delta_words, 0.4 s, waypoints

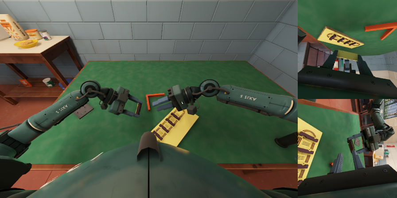R 38 351 274, -86 51 0, -51 -86 0, 30. L -51 378 279, 79 61 0, 17 -22 96, 58. Base. Head 0 48. Camera 519, 0 74 67, 100 0 0

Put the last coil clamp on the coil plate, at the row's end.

R right 0 L right 38 up 9 near 6 tipnear 13 ccw 9 tipright 7 close 10 B500500500 E499500
